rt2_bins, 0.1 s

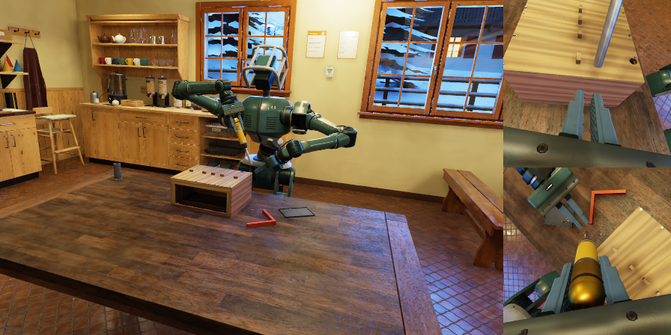R 419 -12 1138, 8 43 -90, 81 -55 -19, 31. L 442 101 962, -14 -79 -60, -98 18 0, 9. Base. Camera 1799 502 1369, -92 -29 -27, -32 95 5

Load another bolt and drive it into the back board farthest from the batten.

0 123 116 128 123 128 128 254 126 132 128 136 139 137 232 128 128 128
